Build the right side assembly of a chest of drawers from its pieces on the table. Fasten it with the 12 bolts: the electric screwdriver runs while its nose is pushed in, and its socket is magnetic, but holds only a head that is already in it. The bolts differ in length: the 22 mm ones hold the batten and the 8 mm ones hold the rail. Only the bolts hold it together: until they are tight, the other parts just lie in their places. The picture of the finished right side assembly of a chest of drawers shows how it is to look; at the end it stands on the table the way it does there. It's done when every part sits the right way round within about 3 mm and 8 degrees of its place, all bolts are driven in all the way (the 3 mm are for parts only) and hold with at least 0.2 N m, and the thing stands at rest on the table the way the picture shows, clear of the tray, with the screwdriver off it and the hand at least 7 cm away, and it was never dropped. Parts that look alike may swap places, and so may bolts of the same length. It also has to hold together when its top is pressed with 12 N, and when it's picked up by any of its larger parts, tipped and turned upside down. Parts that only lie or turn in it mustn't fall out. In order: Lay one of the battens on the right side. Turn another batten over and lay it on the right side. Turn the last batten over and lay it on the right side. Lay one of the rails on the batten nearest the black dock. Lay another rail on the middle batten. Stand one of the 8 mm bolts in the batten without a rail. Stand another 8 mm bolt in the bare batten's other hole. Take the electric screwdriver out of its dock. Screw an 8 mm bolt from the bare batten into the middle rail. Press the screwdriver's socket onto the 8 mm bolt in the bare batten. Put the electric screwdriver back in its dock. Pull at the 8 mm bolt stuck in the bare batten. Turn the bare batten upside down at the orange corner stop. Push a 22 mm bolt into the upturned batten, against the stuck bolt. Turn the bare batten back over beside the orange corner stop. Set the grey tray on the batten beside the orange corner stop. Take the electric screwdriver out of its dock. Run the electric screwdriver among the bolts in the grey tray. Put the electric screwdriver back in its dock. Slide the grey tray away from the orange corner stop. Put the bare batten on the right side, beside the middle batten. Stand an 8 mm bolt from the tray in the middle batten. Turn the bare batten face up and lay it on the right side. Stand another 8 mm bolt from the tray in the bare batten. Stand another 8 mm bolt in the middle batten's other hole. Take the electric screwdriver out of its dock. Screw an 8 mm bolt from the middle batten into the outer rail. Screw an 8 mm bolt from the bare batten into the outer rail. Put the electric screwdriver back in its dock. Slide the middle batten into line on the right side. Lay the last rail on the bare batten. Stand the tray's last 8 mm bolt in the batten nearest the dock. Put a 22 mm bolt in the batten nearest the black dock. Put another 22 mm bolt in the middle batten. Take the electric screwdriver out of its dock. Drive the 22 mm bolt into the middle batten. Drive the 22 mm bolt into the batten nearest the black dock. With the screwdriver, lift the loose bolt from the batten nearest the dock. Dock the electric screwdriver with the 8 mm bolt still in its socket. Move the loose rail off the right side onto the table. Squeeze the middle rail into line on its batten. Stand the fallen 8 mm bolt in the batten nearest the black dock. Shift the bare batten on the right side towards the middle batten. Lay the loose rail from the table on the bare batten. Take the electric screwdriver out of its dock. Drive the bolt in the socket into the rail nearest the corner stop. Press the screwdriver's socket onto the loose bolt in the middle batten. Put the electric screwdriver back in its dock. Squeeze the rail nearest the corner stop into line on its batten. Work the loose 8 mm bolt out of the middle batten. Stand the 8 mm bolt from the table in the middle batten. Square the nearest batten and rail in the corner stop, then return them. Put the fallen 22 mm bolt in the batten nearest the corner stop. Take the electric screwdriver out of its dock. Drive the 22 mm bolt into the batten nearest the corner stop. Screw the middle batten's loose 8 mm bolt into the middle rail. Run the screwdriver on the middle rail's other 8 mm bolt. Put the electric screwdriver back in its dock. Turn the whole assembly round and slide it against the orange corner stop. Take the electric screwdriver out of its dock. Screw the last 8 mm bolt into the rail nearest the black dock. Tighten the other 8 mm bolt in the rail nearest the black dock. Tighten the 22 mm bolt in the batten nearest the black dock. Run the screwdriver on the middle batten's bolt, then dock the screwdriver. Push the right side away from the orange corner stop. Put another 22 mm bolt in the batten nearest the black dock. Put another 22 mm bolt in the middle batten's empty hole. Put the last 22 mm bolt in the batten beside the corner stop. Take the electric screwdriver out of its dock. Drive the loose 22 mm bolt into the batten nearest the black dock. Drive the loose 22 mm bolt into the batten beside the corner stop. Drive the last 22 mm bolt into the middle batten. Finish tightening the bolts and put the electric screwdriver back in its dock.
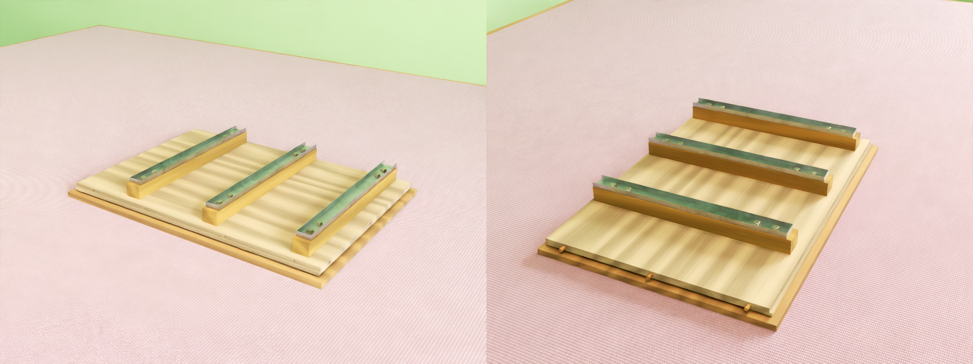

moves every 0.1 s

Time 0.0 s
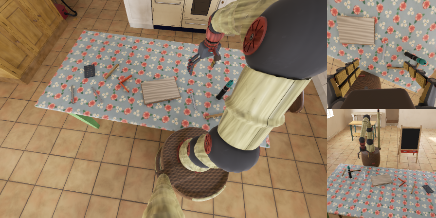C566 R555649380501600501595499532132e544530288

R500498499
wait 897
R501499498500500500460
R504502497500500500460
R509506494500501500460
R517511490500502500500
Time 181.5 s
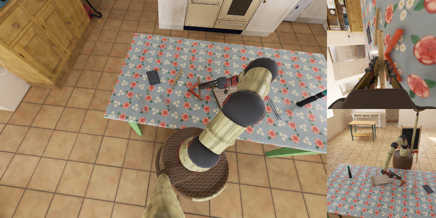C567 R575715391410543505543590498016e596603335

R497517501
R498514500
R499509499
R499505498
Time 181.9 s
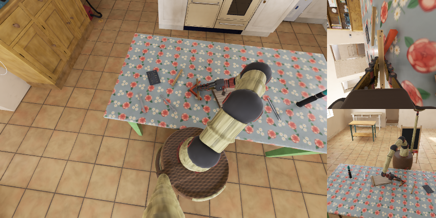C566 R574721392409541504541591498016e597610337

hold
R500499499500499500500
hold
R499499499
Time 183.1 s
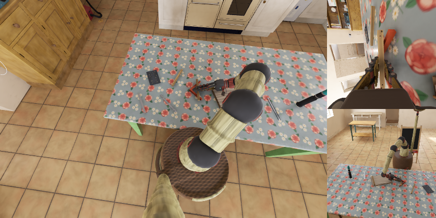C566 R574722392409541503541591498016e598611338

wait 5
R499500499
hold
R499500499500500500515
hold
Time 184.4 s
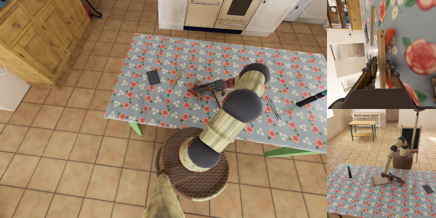C566 R574723392409541503541591498032e598612338

hold
R501497498
R502497498
R503496499
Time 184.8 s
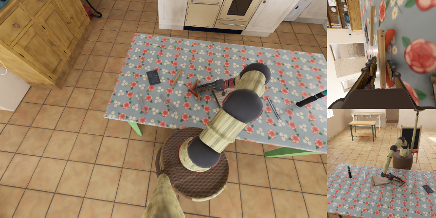C566 R574722392409541503541591498031e598611338

R505495499
R507494499500500499500
R508493499500500498514
R507491499500500494500
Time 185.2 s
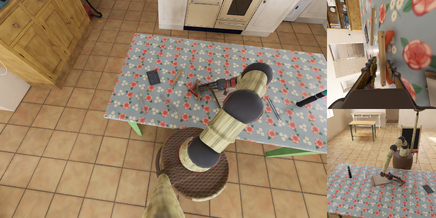C566 R577721392409542503542591498031e599610337

R505490498500500490500
R501488499500500484500
R497488499499500478500
R494487500499500474500
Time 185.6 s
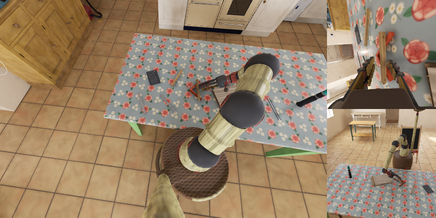C566 R578717392424565503565576497045e592595334

R493487499499500472500
R493487499498499471500
R494488499498499470500
R494488500498500470500
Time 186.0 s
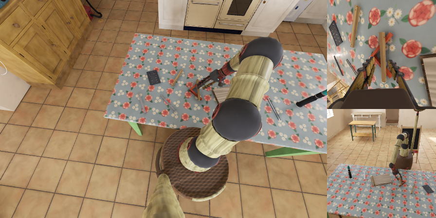C566 R576712392458591502591542497045e575574327

R493489500498500471500
R493490500499499474500
R493492500499499477500
R495493499499500483500
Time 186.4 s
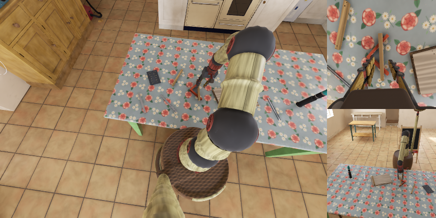C566 R573708393493600501600507497045e560564323

R496495499499500489500
R498497499500500494500
R499498499500500497500
hold
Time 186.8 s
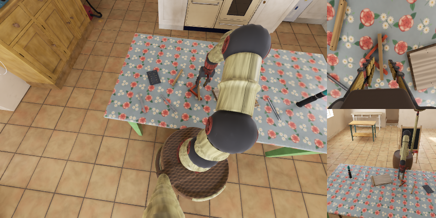C566 R573707393501600501600500496045e556562322

hold
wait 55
R500499499500500500488
R499502498
R499505498
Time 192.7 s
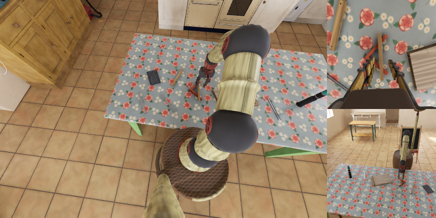C566 R573708393500600501600500497045e556562322

R498508497
R498511497500500500482
R498513497
R498513497
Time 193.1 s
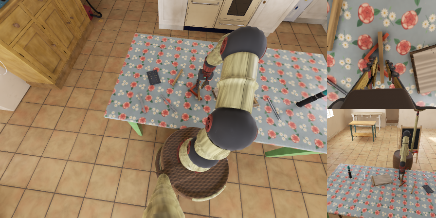C566 R572713392500600501600500497026e556565325

R498512497501499500500
R499510498
R500507498
R500505498500500500500
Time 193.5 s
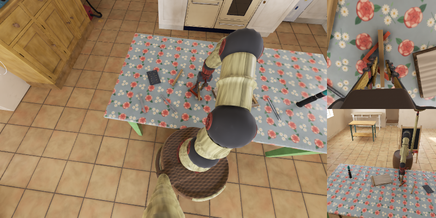C566 R572719392500600501600500497026e556568326

R499503499
R499502499
hold
hold
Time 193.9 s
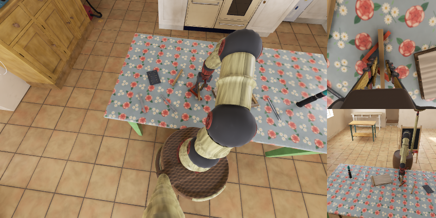C566 R572720392500600501600500497026e556569327

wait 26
R499498499500500500474
hold
hold
hold
hold
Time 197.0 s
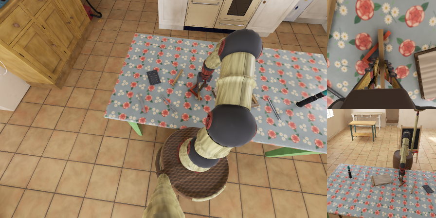C566 R572720392500600501600500497014e556569327

hold
hold
hold
hold
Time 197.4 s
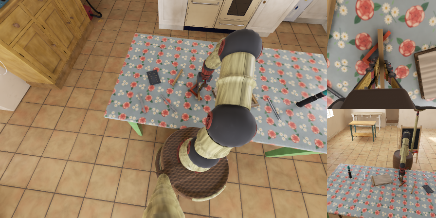C566 R572720392500600501600500497014e556569327

hold
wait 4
R500497499
R500495500500500501500
R500493500500500505500
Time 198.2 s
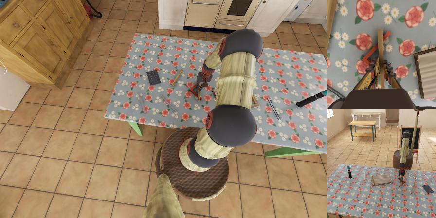C566 R572719392499600501600501497014e557568327

R501493499500500510500
R502493499501500516500
R503494500501501521500
R503496501501501526500
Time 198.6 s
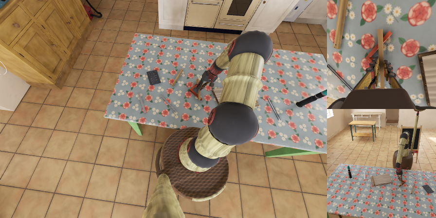C566 R573717392479598501598521497014e564570327

R503499501501500529500
R503500501502500530500
R502500500502501530500
R501500500502501530500
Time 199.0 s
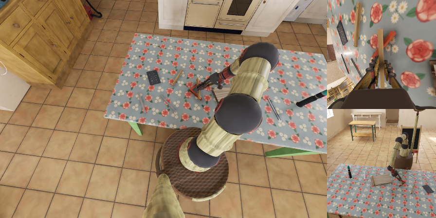C566 R574718392437577502577563497014e580582332

R501502499502501529500
R501504499502501525500
R500505498502500520500
R499504498501500514500
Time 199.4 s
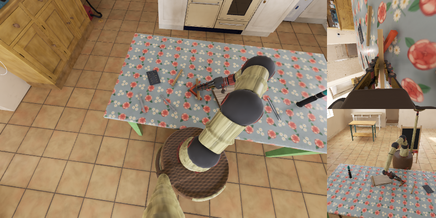C566 R574721392415552503552585498014e593601336

R499503499500501508500
R499501499500501504500
hold
hold
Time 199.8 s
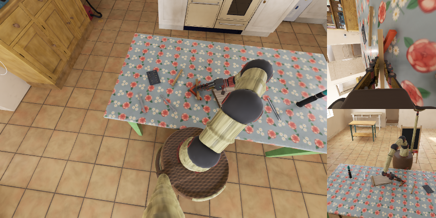C566 R574722392412547504547588498014e596606337

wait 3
R499499499
R499500499
hold
R499498499
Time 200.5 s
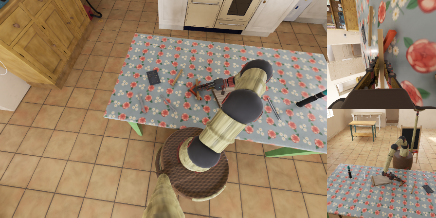C566 R573722392412547504547588498014e596606337

hold
hold
R500498498
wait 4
R499499499
R500500499
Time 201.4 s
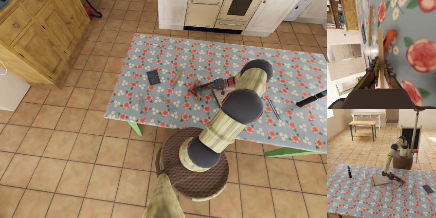C566 R574722392412547504547588498014e596606337

hold
R500499499500500499515
hold
hold
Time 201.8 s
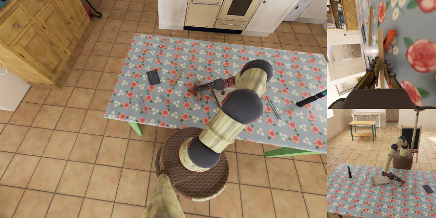C566 R574722392412548504548588498014e596606338

hold
hold
hold
hold
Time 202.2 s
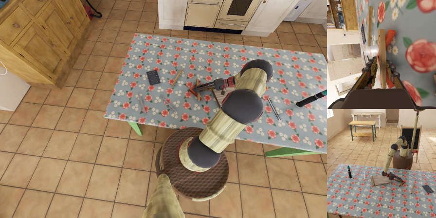C566 R574722392412548504548588498029e596606337

hold
hold
R501498499
R503497499
R504495499
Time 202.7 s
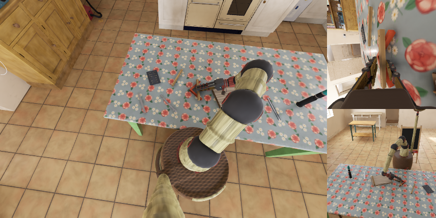C566 R575722392412548504548588498029e596606337

R506494499
R508493499
R508491499500500496516
R505490499500500492500
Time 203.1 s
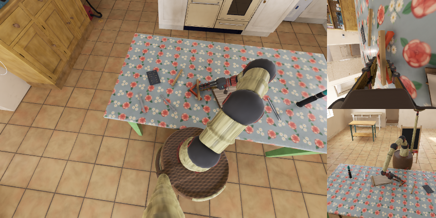C566 R578719392414551504551586498029e597604336

R501488499499499486500
R498489498499499481500
R496487499499500476500
R494489499499500473500
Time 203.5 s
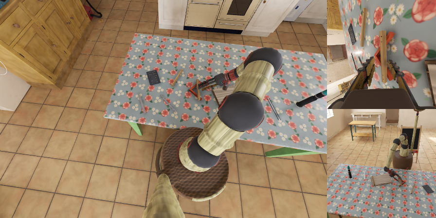C566 R577715392433574503574567497045e588588332

R494489500499500472500
R494489500498500472500
R494489500498499472500
R493489500498499472500
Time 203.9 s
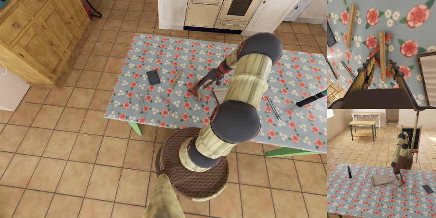C566 R575711393468595502595532496045e571571326

R493490500499500474500
R494491500499500477500
R496493499499500483500
R497495499499500489500
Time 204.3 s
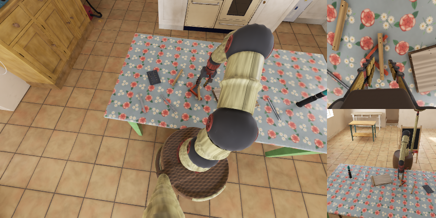C566 R574708394497600501600504496045e558563323

R499498499500500494500
R499498499500500497500
hold
hold
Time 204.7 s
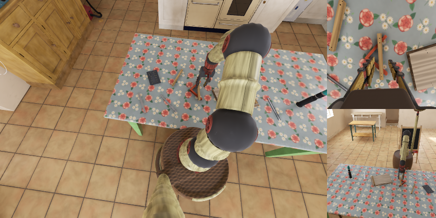C566 R573708394501600501600500496045e556562323

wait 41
R500499499500500500490
R500501498
R499503498
R498507498
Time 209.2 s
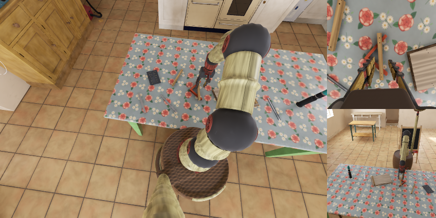C566 R573709393500600501600500496041e556563323

R498511498500500500487
R498515498
R498515499
R499513500
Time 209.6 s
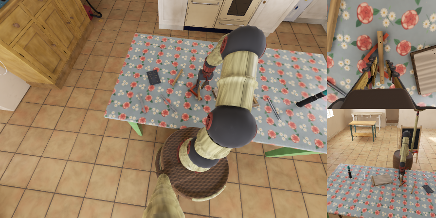C566 R573715393500600500600500496028e556566327

R500510500
R499508498
R499506498
R499503499
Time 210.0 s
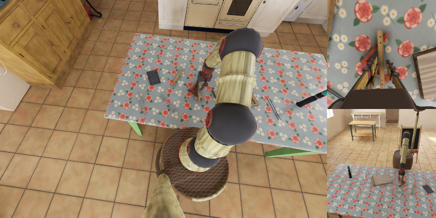C566 R572720393500600501600500496028e557569329

R499502499
hold
hold
hold
hold
